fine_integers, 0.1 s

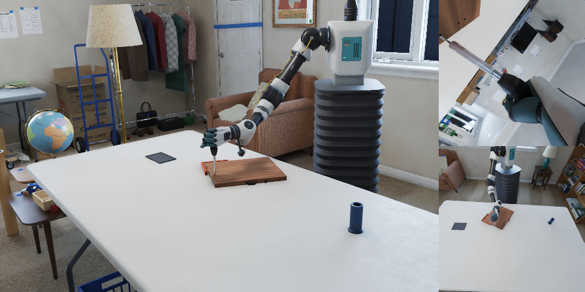R 477 -659 177, 3 -100 -3, 100 3 1, 0, tips 34 66 101, 20 38 68, 5 37 67, -9 34 62, -23 34 57. Base. Camera 2206 -254 692, -94 -17 -29, -17 98 -4
47747,-65948,17727,12149,12426,-11684,0,3431,6566,10127,1995,3792,6783,514,3721,6743,-946,3401,6179,-2274,3400,5697,0,0,0

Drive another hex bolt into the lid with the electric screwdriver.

48020,-66102,17711,12191,12472,-11645,0,3257,7030,9812,2129,4679,5685,500,4519,5738,-950,4301,5189,-2345,4218,5137,3,7,-2
